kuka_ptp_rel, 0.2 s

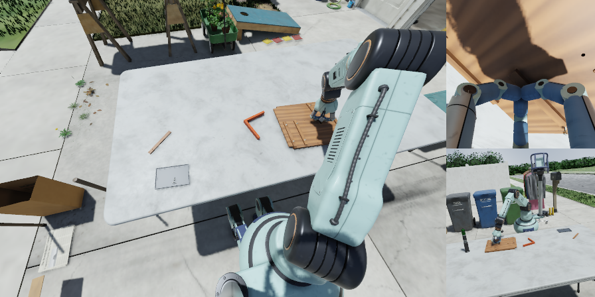R joints 37 41 85 -20 38 -40, 411 -435 31, -6 -35 -93, 94 30 -18, 0, tips 0 -7 132, 7 4 133, -7 4 132. Torso joints 180. Base. Head -14 62. Camera 41 194 650, 46 -11 -88, -24 -97 0

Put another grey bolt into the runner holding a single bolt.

PTP_REL {A1 -0.01, A2 0.10, A3 -0.01, A4 -0.05, A5 -0.08, A6 0.07}
SET_thumb({thumb_x 0.0, thumb_y -1.0, thumb_z 0.8})
SET_index({index_x 1.5, index_y 1.4, index_z 1.5})
SET_middle({middle_x -0.8, middle_y 0.5, middle_z 1.3})
